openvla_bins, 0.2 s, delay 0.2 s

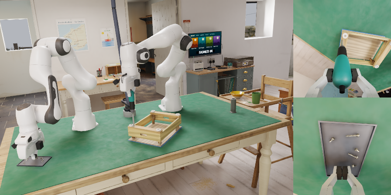R -597 312 1300, 7 96 28, 8 -28 96, 2. L -88 -24 1401, 6 96 27, 36 -27 89, 35. Camera 650, -6 -96 -27

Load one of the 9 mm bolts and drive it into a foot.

128 128 128 128 128 128 0 128 129 128 128 128 128 79
